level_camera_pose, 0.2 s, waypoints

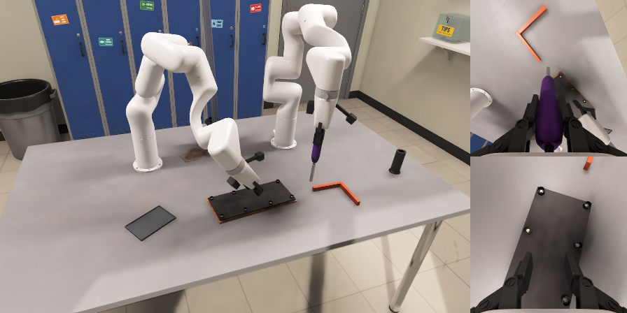R 82 746 967, 46 83 30, 64 -7 -77, 49. L 306 546 1009, 0 100 -1, -34 -1 -94, 30. Camera 816, 1 54 84, 100 -2 0
R521686492546583530564493423049 L577636502500600499466499406030

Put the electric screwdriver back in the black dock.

R499682486534591523579485441050 L601632512500600500496500400000
